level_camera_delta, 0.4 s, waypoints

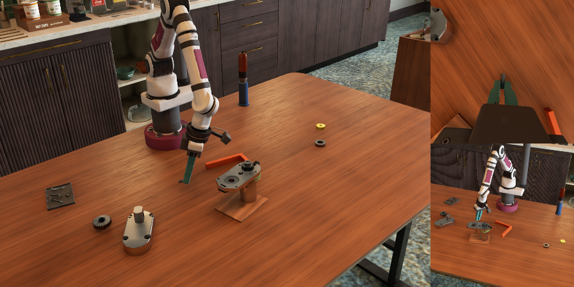R -121 691 1041, -29 96 0, 1 0 100, 8. Camera 737, -3 49 87, 100 5 0

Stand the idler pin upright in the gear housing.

R537454473499496452492
